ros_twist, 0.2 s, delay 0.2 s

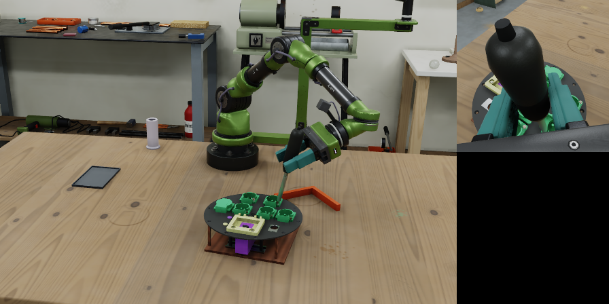R 457 191 957, 37 -84 -40, -85 -48 22, 36. Camera 1726 242 1466, -92 -14 -36, -15 99 1

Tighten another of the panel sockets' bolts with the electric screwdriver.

twist: {linear: {x: 0.001, y: -0.004, z: -0.011}, angular: {x: 0.00, y: 0.00, z: 0.00}}
gripper: {position: 0.000}
